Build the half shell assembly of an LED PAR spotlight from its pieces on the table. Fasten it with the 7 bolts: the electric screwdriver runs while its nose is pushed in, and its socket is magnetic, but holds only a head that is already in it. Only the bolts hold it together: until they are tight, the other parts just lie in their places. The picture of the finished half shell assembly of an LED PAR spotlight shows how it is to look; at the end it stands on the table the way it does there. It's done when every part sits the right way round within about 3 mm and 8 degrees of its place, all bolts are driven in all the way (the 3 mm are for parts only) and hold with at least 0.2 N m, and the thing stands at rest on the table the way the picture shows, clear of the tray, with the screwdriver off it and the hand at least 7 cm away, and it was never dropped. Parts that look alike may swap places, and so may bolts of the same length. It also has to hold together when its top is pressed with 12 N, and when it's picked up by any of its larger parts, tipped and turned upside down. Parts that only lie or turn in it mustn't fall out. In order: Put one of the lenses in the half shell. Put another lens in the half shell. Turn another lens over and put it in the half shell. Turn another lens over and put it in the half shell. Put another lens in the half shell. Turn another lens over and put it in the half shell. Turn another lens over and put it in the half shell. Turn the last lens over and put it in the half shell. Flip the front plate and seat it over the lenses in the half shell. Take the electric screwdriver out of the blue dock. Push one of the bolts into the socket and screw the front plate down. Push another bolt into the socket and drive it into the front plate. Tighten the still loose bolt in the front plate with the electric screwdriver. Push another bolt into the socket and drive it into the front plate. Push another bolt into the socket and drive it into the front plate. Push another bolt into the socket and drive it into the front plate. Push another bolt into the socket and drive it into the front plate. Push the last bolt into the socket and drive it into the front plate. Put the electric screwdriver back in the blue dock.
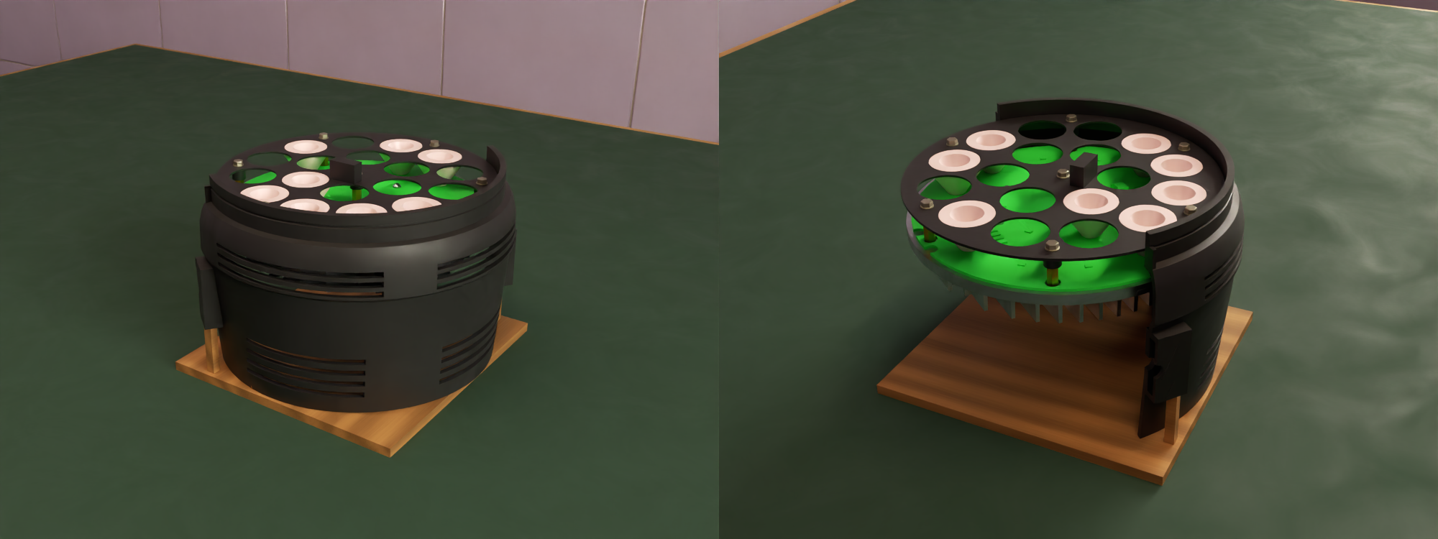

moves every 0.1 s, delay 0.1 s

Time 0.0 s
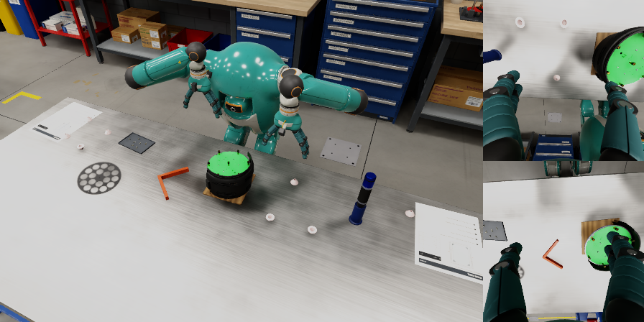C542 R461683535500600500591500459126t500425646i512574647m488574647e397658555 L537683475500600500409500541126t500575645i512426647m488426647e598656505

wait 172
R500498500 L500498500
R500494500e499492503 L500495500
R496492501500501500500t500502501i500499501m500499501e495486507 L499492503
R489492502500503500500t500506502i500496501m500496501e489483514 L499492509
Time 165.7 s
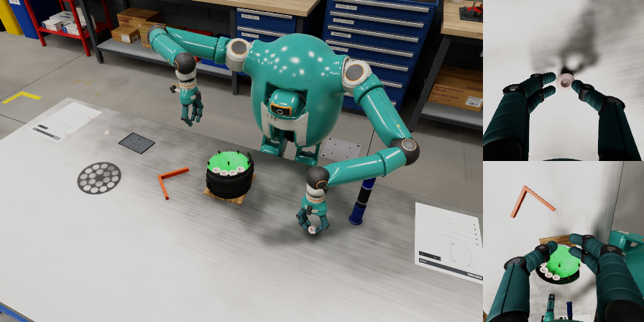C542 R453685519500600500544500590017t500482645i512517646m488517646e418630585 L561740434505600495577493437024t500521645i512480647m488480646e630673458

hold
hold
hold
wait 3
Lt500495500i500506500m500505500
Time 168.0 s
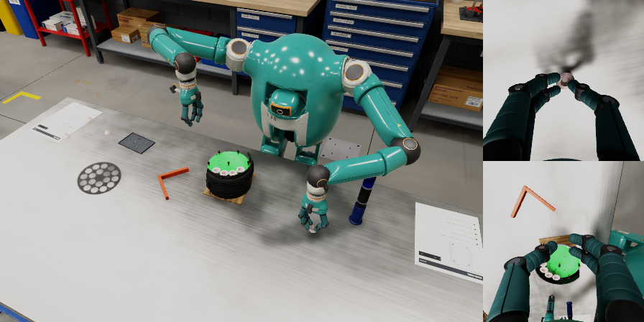C542 R453685519500600500544500590017t500482645i512517646m488517646e418630585 L561738434505600495577493437010t500515646i512487646m488489648e630673458

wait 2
L500498500
L500494501
L501487502e502490497
L505477506500502499500
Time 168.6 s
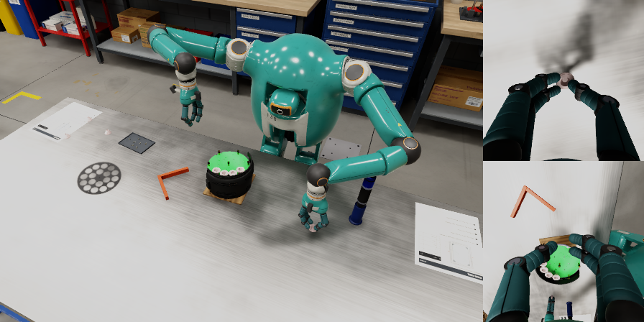C542 R453685519501600500544500590017t500482645i512517646m488517646e418630585 L562735435505600495577493437010t500515646i512487646m488489648e630671457

L510467511500504499500
L516460517499505499500
L520457522499506499500
L522456525500507499500
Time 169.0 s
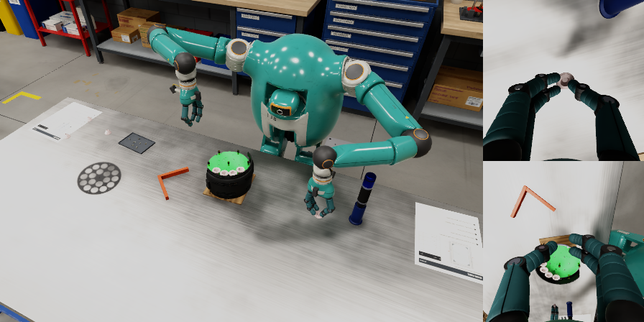C542 R453685519501600500544500590017t500482645i512517646m488517646e418630585 L568719441506600493572491432010t500515646i512487646m488489648e638662458

L522457525500508499500
L521460524500507499500
L518465521500506499500
L513475514501505499500
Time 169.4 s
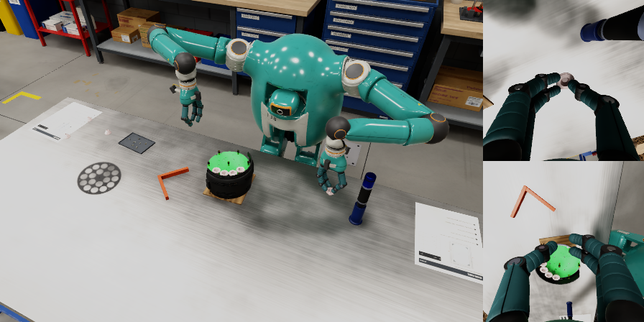C542 R453685519501600500544500590017t500482645i512517646m488517646e418630585 L576702452506599491565490425010t500515646i512487646m488489648e647651461

L508486508
L504494503
L501498501500500500500
hold
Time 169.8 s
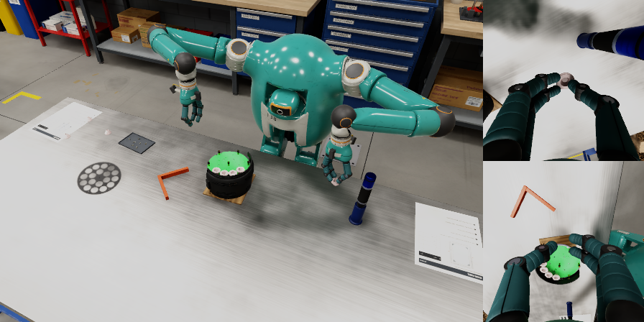C542 R453685519501600500544500590017t500482645i512517646m488517646e418630585 L579698454506599492563490423010t500515646i512487646m488489648e649648463

hold
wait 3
B500498500
B499495500
B498491500
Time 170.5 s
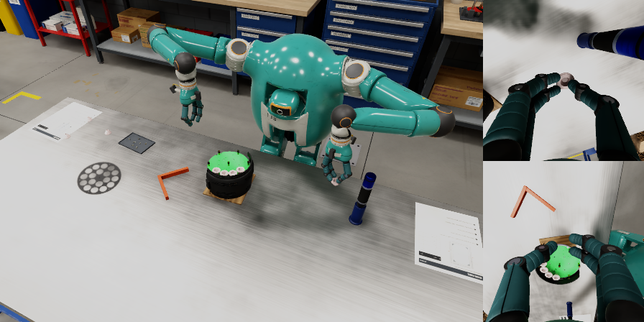C542 R452685519500600500544500590017t500482645i512517646m488517646e417630586 L578698454506600492563490423010t500515646i512487646m488489648e648648463

B498488500
B498485500
B497483500
B497480500
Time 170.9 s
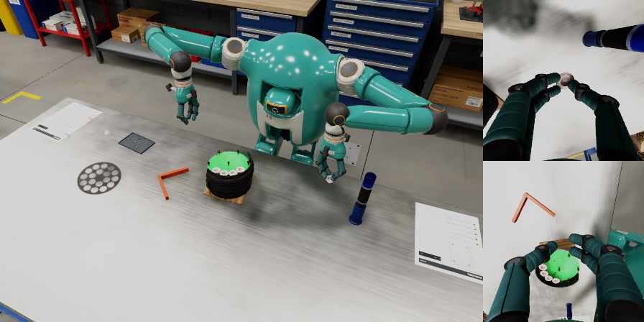C542 R447685523500600500544500590017t500482645i512516646m488517646e412630589 L573698458506599492563490423010t500515646i512487646m488489648e643648467

B497477500
B496474500
B495471500
B495469500
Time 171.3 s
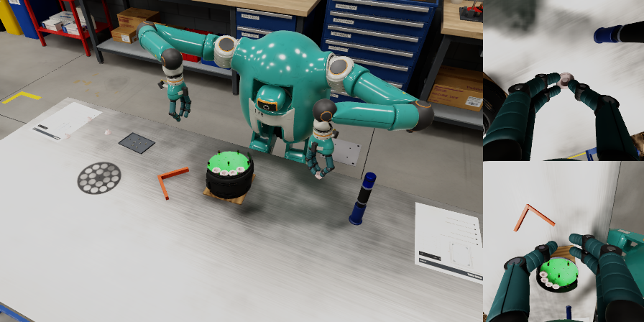C542 R438685529500600500544500590017t500482645i512517646m488517646e402630595 L563698464506599492563490423010t500515646i512487646m488489648e634648473

B495468500
B495466500
B495464501
B494463501
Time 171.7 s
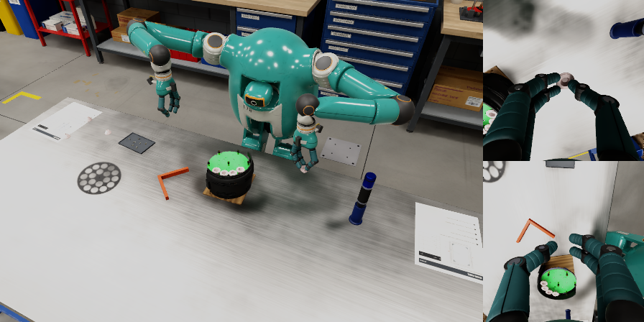C542 R425685537500600500544500590017t500482645i512517646m488517646e390630603 L551698472506599492563490423010t500515646i512487646m488489648e622648481

B494462500
B494461500
B494461500
B494461500
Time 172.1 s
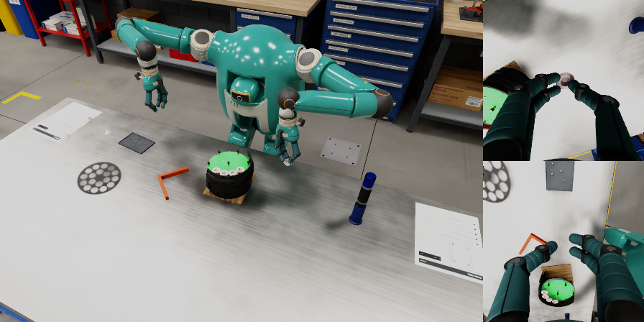C542 R411685546500600500544500590017t500482645i512517646m488517646e376630612 L537698481506599492563490423010t500515646i512487646m488489648e607648490

B494460500
B493460500
B493461500
B494462500
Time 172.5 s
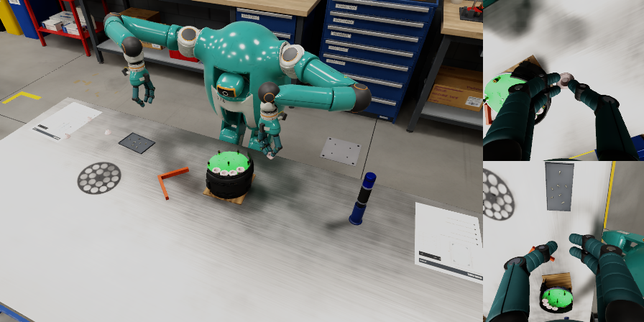C542 R396685556501600500544500590017t500482645i512517646m488517646e361630622 L522698491506599492563490423010t500515646i512487646m488489648e593648500

B495463500
B495465500
B495466500
B495468500
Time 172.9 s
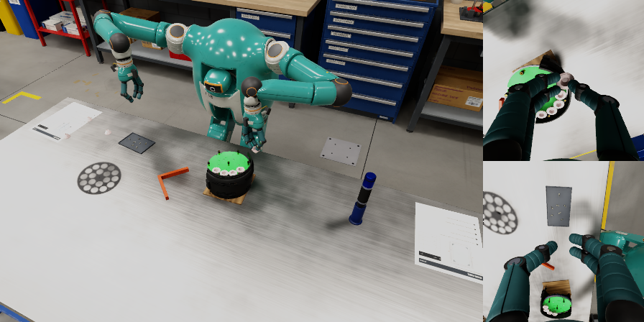C542 R383685564501600500544500590017t500482645i512517646m488517646e348630630 L509698499506599492563490423010t500515646i512487646m488489648e580648508

B495470500
B495472501
B496474501
B497477500
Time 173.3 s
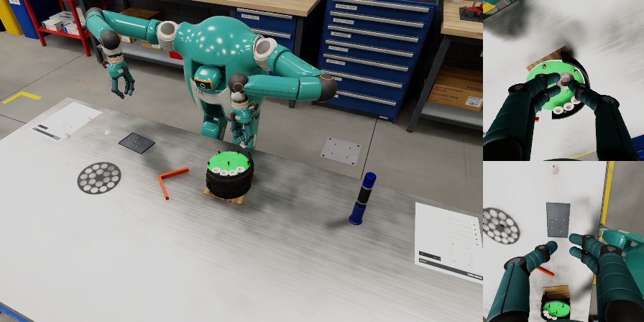C542 R373685571501600500544500590017t500482645i512516646m488517646e338630637 L499698506506599492563490423010t500515646i512487646m488489648e569648515

B497480500
B497482500
B497485500
B498489500
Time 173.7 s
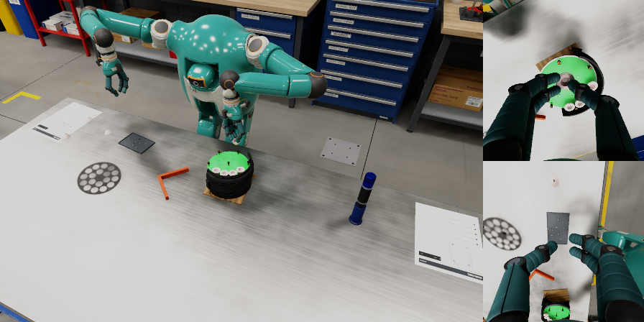C542 R367685574501600500544500590017t500482645i512517646m488517646e332630640 L493698510506599492563490423010t500515646i512487646m488489648e564648518

B499492500
B500495500
hold
hold
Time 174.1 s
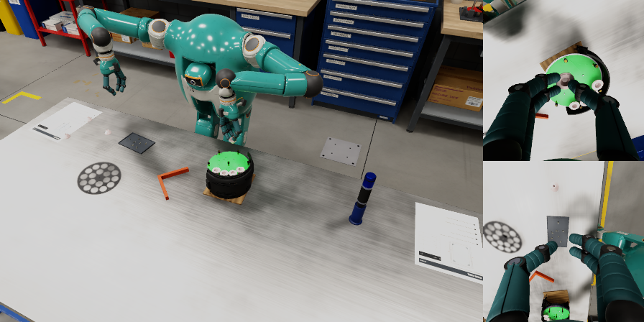C542 R364685576501600500544500590017t500482645i512517646m488517646e329630642 L490698511506599492563490423010t500515646i512487646m488489648e561648520

hold
hold
hold
hold
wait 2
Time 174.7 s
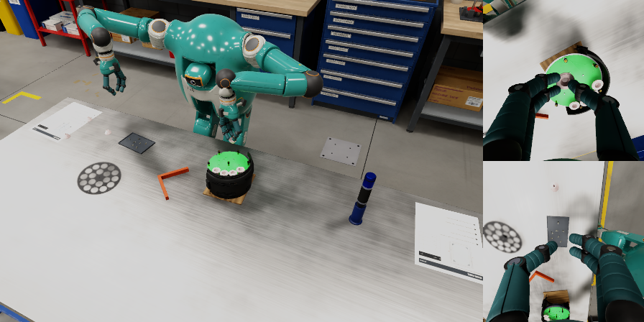C542 R364685576500600500544500590017t500482645i512517646m488517646e329630642 L490698511506599492563490423010t500515646i512487646m488489648e561648520

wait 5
L500507500
L499518500
L498520500
L499511500
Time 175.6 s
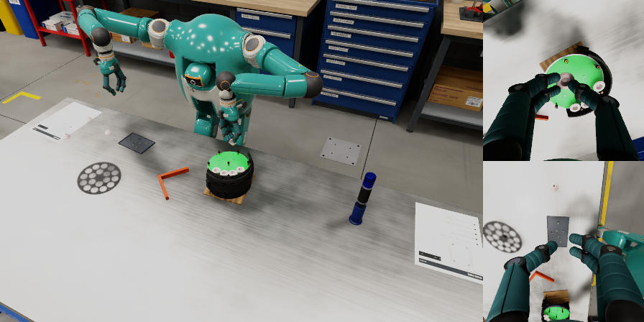C542 R364685576500600500544500590017t500482645i512517646m488517646e329630642 L490703511507599492563490423010t500515646i512487646m488489648e560651520

hold
hold
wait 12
L500501500
L499503500499500501500
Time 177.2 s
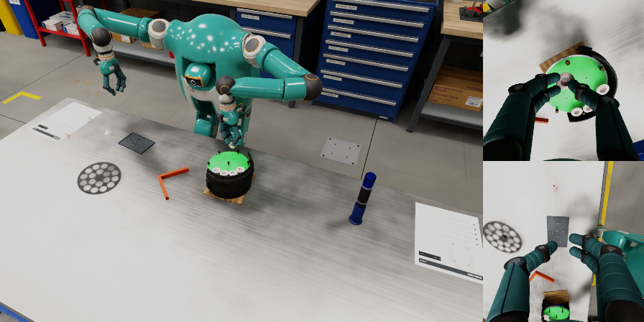C542 R364685576500600500544500590017t500482645i512516646m488517646e329630642 L490704511506599492563490423010t500515646i512487646m488489648e561651520

L498507500498500501500
L498511499498500501500
L497513499
L498513499499500501500
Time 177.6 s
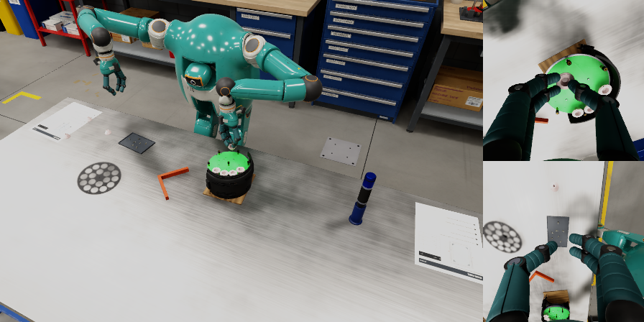C542 R364685576500600500544500590017t500482645i512517646m488517646e329630642 L489708511505599490563489423010t500515646i512487646m488489648e561654520

L499512499
L500508500
L500505500
hold
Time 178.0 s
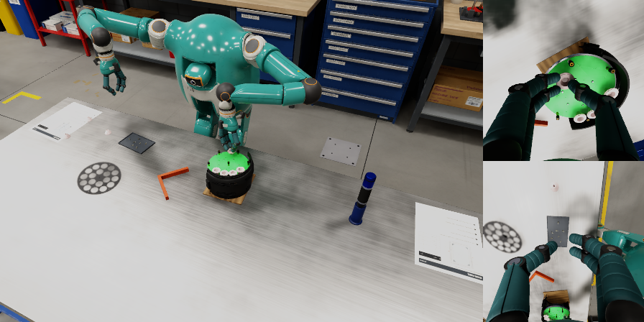C542 R364685576500600500544500590017t500482645i512517646m488517646e329630642 L489712511504599489563489424010t500515646i512487646m488489648e561655521

hold
hold
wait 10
L500501500
hold
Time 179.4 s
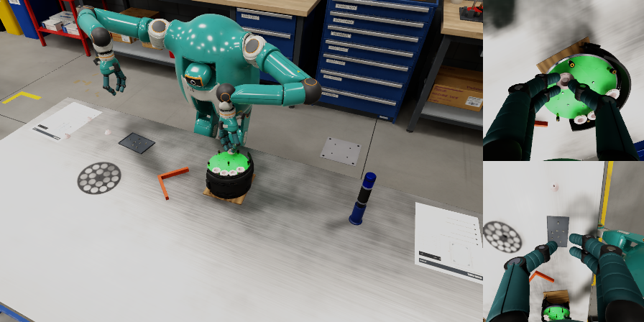C542 R364685576500600500544500590017t500482645i512517646m488517646e329630642 L489713511504599489563489423010t500515646i512487646m488489648e561656521

L500502500
hold
L500501500
L500501500
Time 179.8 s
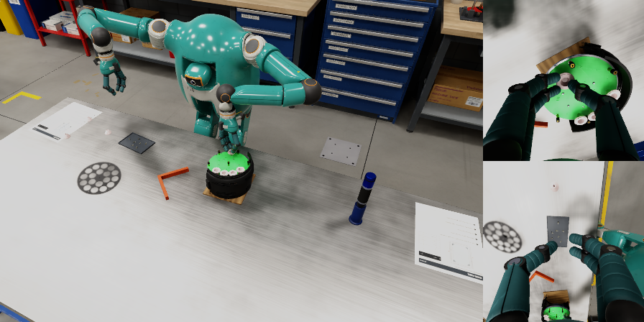C542 R364685576500600500544500590017t500482645i512517646m488517646e329630642 L489713511504599489563489423010t500515646i512487646m488489648e561656521

hold
L500501500
L500502500
hold
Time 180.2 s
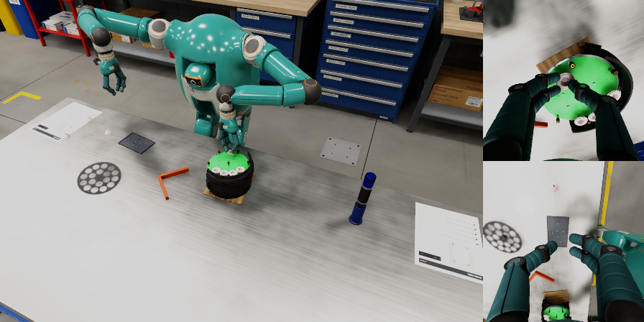C542 R364685576500600500544500590017t500482645i512517646m488517646e329630642 L489714511504599489563489423010t500515646i512487646m488489648e561656521

L500500500
hold
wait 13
Lt500496498i500501499m500504498
Lt500499499i500499500m500499499
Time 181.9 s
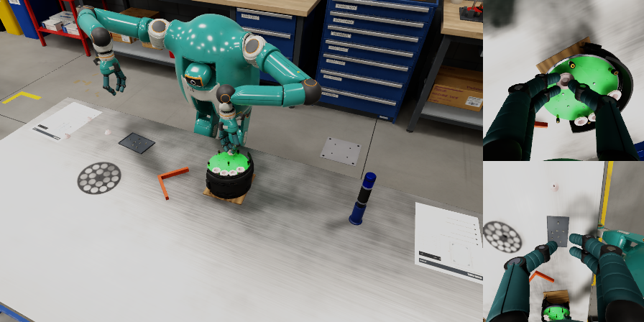C542 R364685576500600500544500590017t500482645i512516646m488517646e329630642 L489714511504599489563489423010t500515646i512487646m488489648e561656521

Lt500502499i500497500m500496499
Lt500503500i500496501m500495500
Lm500495500
Lm500498500
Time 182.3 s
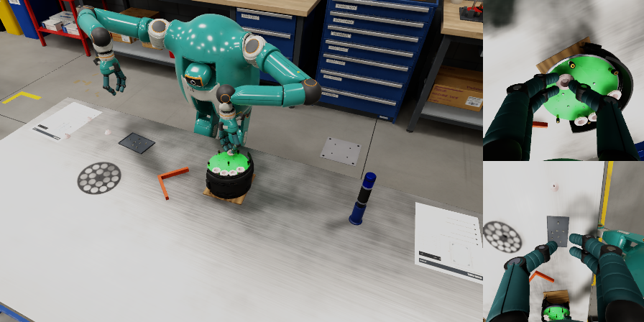C542 R364685576500600500544500590017t500482645i512516646m488517646e329630642 L489714511504599489563489423016t500517645i512484647m488485647e561656521

hold
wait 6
L500496500
L500490500
L500487500
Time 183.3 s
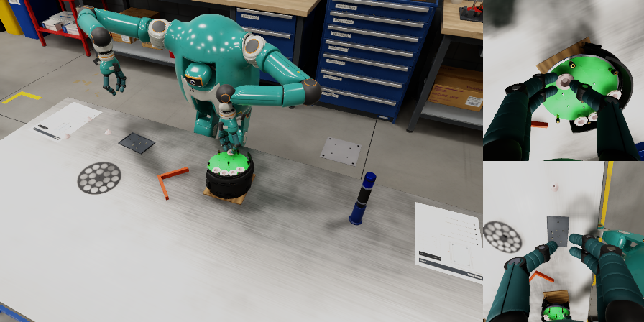C542 R364685576500600500544500590017t500482645i512517646m488517646e329630642 L489713511504599489563489423018t500518646i512483647m488483647e561656521

L500488501
L500492500
hold
hold
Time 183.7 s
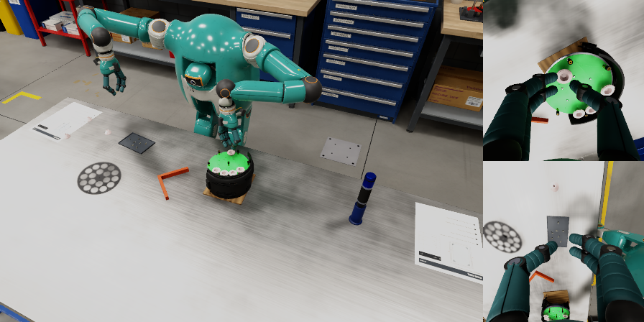C542 R364685576500600500544500590017t500482645i512516646m488517646e329630642 L489708511504599489563489423018t500518646i512483647m488483647e561654521

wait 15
L500501500
L501504500501500500500
L501507499502500500500
L502510499503500500500
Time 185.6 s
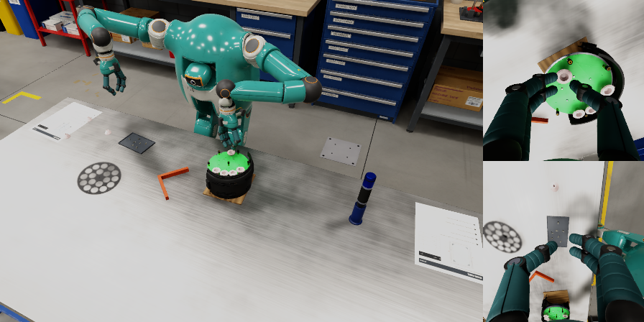C542 R364685576500600500544500590017t500482645i512517646m488517646e329630642 L489709511504599490563490423018t500518646i512483647m488483647e561654521

L502509499503500500500
L501507500503500500500
hold
L500501500
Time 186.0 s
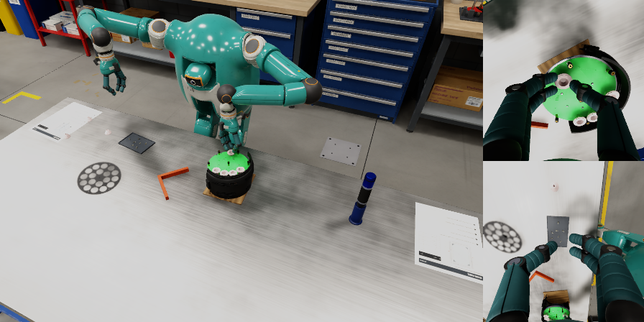C542 R364685576500600500544500590017t500482645i512517646m488517646e329630642 L489713511504600494563493423018t500518646i512483647m488483647e561656521

hold
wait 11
L499501500
L499502499
L499502499
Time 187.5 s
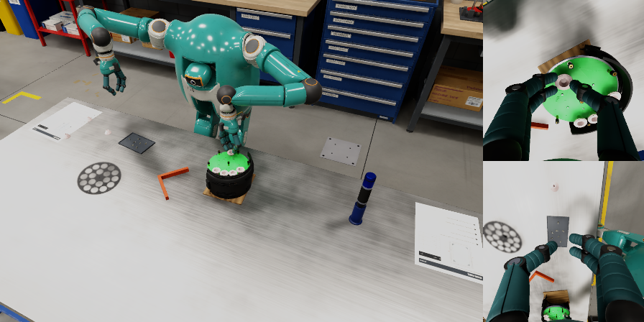C542 R364685576500600500544500590017t500482645i512516646m488517646e329630642 L489713510504600494563493423018t500518646i512483647m488483647e561656521

L499502500
L499502500
L499502500
L499501500
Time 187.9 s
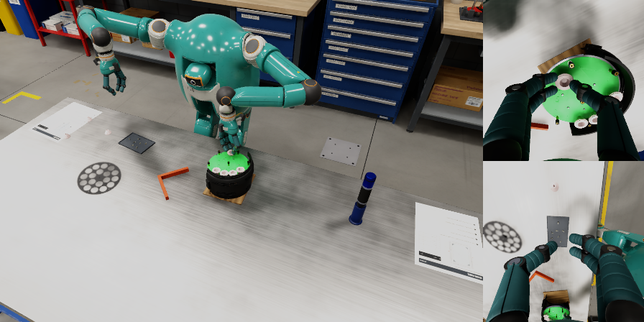C542 R364685576500600500544500590017t500482645i512517646m488517646e329630642 L489714510504600494563493423018t500518646i512483647m488483647e561656521

hold
hold
hold
hold
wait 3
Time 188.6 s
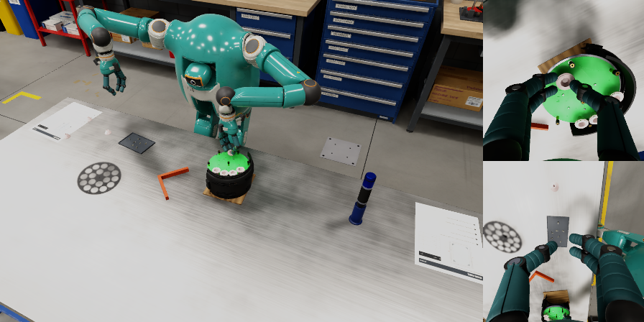C542 R364685576500600500544500590017t500482645i512516646m488517646e329630642 L489714510504600494563493423018t500518646i512483647m488483647e560657521

hold
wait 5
L501499500
hold
hold
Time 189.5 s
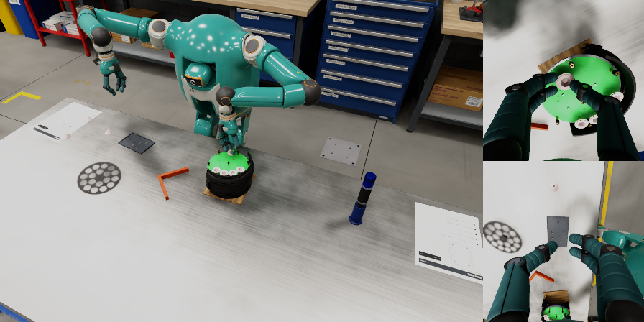C542 R364685576500600500544500590017t500482645i512517646m488517646e329630642 L489714510504600494563493423018t500518646i512483647m488483647e561656521

hold
hold
hold
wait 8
Lt500495500i500506500m500506500
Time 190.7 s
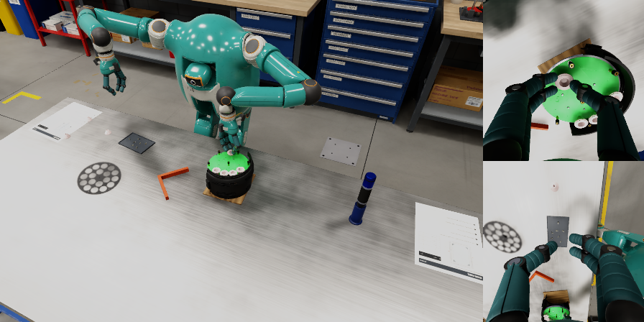C542 R364685576500600500544500590017t500482645i512516646m488517646e329630642 L489714510504600494563493423018t500518646i512483647m488483647e561656521

hold
Lt500495500i500506500m500506500
Lt500499500i500501500m500506500
Lt500497499i500503499m500503499
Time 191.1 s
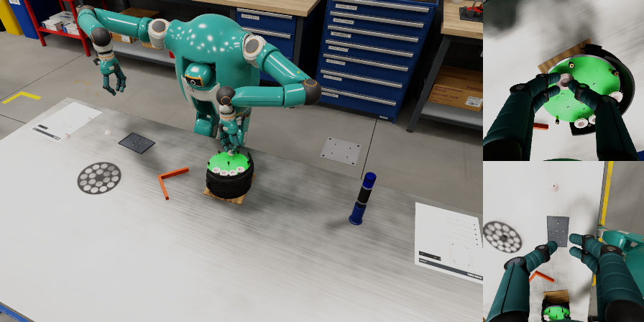C542 R364685576500600500544500590017t500482645i512517646m488517646e329630642 L489714510504600494563493423010t500515646i512488647m488488648e561656521

Lt500494498i500504498m500504498
hold
L500498500m500504498
L500497500
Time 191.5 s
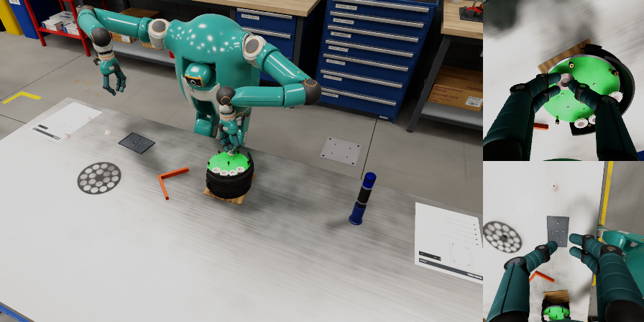C542 R364685576500600500544500590017t500482645i512517646m488517646e329630642 L489713510504600494563493423010t500515646i512488647m488488647e561656521

L500496500
L500496500
hold
hold
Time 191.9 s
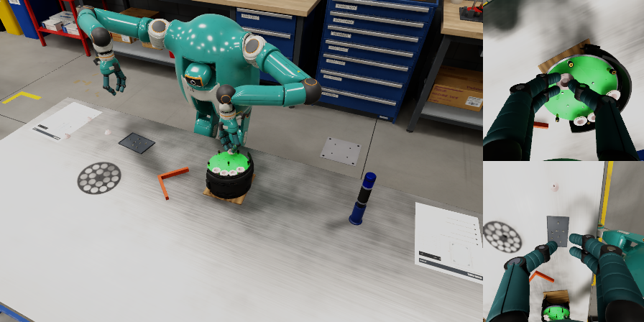C542 R364685576500600500544500590017t500482645i512517646m488517646e329630642 L489712510504600494563493423010t500515646i512488647m488488647e561655521

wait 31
L500495500
L500485500
L500477500
L500474501
